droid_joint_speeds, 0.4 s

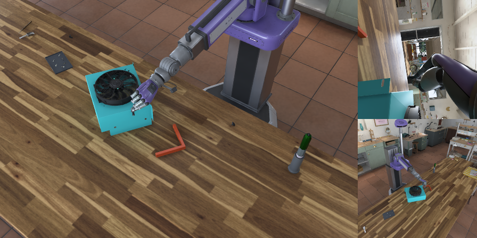R joints 7 77 60 9 -4 -54, 778 -93 167, 59 -49 -64, 80 48 36, 0, tips 15 42 123, 17 55 121, 7 33 71, -8 29 64, -17 31 57. Torso joints 650. Base. Camera 1494 656 1344, -51 -37 -77, -59 81 0

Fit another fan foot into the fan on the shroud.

[0.12, 0.29, 0.139, -0.70, -0.89, 0.63, 1.00, 0.000, 0.000, 0.000, 0.000, 0.000, 0.000, 0.000, 0.000, 0.000, 0.000, 0.000, 0.000, 0.000, 0.000, 0.000, 0.000, 0.000, 0.000, 0.000]
